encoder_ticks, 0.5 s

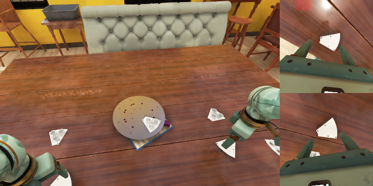R joints 69 84 -81 124 100 -87 37, 363 -388 818, 0 0 -100, -50 86 0, 84. L joints 83 67 -101 143 92 -94 -48, 304 248 820, 0 -1 -100, 42 -91 1, 84. Torso joints 267. Base. Head -8 46. Camera 176 -11 1303, 69 -10 -71, -14 -99 0
2831,3006,1127,3456,3185,1059,2467,84,2987,2816,896,3673,3089,973,1501,84,267,0,0,2048,1957,2567

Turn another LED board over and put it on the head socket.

2831,3006,1127,3456,3185,1059,2466,84,2976,2802,893,3662,3074,979,1512,84,267,0,0,2048,1957,2567
